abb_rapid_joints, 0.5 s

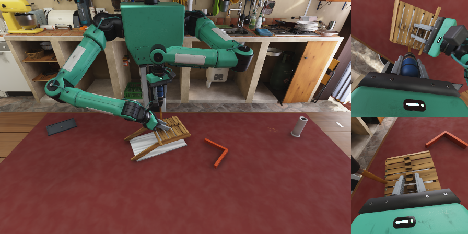R joints 46 40 -72 104 -88 52 -54, 476 -27 98, -13 74 -66, 98 17 0, 30. L joints 78 15 -87 117 -100 95 118, 404 -34 232, 0 0 -100, 29 -96 0, 36. Torso joints 693. Base. Camera 1194 -165 700, -77 21 -60, 25 97 1
T_ROB_R: MoveAbsJ [45.5,39.7,-71.9,104.1,-87.5,51.8,-54.4], vmax, fine, tool0;
T_ROB_R: g_MoveTo 29.5;
T_ROB_L: MoveAbsJ [77.9,14.9,-87.0,116.6,-100.3,95.1,117.8], vmax, fine, tool0;
T_ROB_L: g_MoveTo 36.3;
Set_torso [693.5];
Set_base [0.0,0.0,0.0];

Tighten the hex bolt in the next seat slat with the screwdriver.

T_ROB_R: MoveAbsJ [45.6,39.7,-72.3,104.2,-88.2,52.1,-53.6], vmax, fine, tool0;
T_ROB_L: MoveAbsJ [80.2,14.9,-85.5,117.3,-97.4,95.8,118.4], vmax, fine, tool0;
T_ROB_L: g_MoveTo 26.3;
Set_torso [691.0];
